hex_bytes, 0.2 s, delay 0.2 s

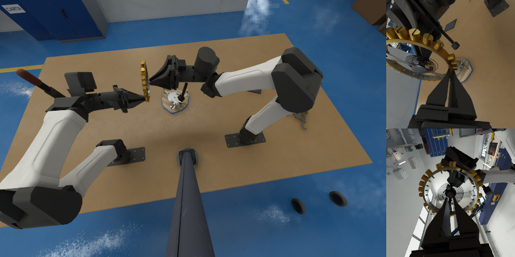R -150 373 344, -97 -18 -16, 15 7 -99, 13. L -182 416 302, 77 42 48, -4 79 -62, 5. Camera 621, 0 92 39, 100 0 0

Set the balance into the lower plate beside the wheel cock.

8047FA817802806808D44800800800800800800FFF
